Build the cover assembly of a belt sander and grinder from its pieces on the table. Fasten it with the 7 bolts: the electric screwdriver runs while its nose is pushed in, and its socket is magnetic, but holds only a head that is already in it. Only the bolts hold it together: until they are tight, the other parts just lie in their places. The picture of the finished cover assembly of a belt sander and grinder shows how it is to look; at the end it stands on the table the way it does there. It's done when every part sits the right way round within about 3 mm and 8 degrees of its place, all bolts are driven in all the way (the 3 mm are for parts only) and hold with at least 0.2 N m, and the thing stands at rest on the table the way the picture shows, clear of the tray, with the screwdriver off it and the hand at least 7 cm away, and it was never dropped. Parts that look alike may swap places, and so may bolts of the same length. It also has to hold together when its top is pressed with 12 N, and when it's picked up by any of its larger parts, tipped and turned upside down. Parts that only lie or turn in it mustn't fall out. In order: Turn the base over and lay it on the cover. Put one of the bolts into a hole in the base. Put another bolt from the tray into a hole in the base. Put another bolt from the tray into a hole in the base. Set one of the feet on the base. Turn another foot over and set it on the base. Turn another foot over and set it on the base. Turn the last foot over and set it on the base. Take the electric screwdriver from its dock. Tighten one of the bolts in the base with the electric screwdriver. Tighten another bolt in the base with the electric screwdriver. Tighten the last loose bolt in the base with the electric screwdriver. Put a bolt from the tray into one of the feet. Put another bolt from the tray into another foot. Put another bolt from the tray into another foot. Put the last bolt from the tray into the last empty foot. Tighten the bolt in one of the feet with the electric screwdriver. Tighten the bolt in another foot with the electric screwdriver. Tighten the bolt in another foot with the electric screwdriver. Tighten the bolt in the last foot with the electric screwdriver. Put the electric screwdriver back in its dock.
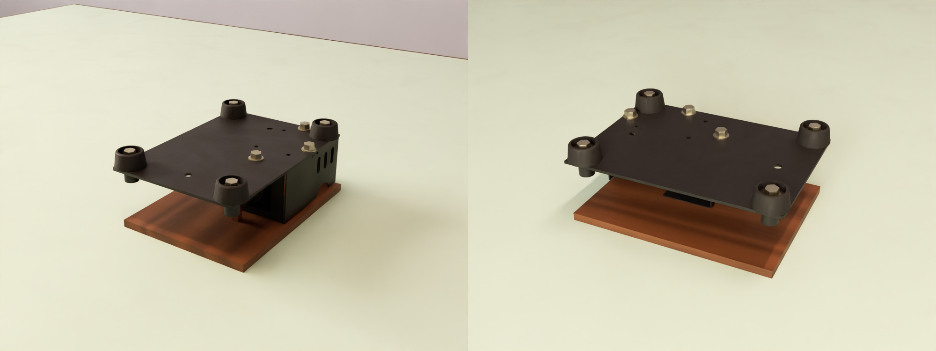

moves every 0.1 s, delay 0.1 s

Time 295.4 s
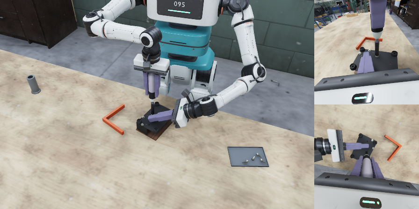C544 R493689462500600501405500532029e434632507 L489716453413545520522500598000e604683490

R464489508
R457490510e468487522
R453490511e467483526 L502504501
R452489512 L502497501500500498514
R453490512 L501488500
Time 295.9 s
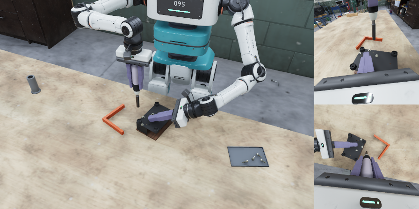C544 R474681467500600500405500532029e420627517 L489716453413546520522500598000e604682490

R454491512 L502481498499500499500
R456491511 L511485495498501497500
R459492510 L525494491496502494500
R467493508 L537501485494502491500
R478494506 L545505481493503489500
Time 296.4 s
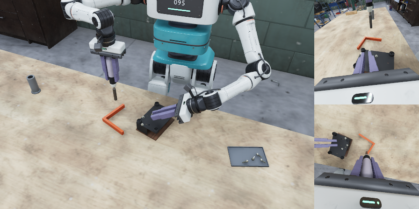C544 R451677472500600500405500532029e406625533 L493710452415550519523501597014e608677487

R488497503 L549506480493504488500
L551507481493504487500
L551507483494504487500e519486497
R501499500 L550506483494504488500
L550505482493504488500
